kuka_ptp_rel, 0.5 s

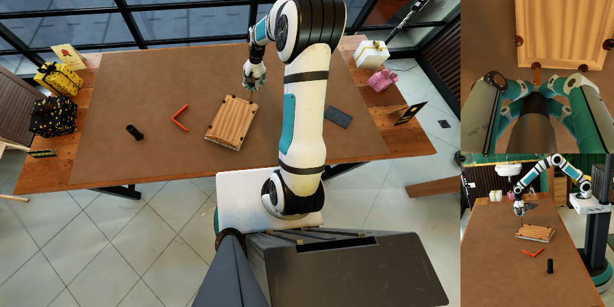R joints -1 39 89 -2 52 -7, 650 0 154, -3 -3 -100, 99 16 -3, 20, tips 0 -22 144, 17 -7 141, 10 12 140, -11 13 142, -19 -7 143. Torso joints 675. Base. Camera 1 181 836, 38 -4 -93, -10 -100 0

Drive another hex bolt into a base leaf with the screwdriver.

PTP_REL {A1 0.86, A2 -0.78, A3 1.78, A4 -0.06, A5 -1.02, A6 -0.80}
GRIP(5.9)
SET_little({little_x 0.9, little_y -0.9, little_z 0.0})
